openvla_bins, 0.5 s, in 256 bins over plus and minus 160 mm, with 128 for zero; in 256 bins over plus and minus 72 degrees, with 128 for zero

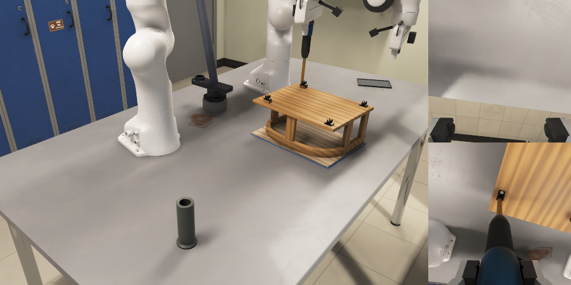R 320 -384 1305, 3 89 46, -49 41 -77, 34. L 687 -339 1446, 0 88 48, 51 -41 75, 80. Camera 620, 0 -88 -47

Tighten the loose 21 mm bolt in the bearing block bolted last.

128 125 127 128 128 128 1 128 128 128 128 128 128 255
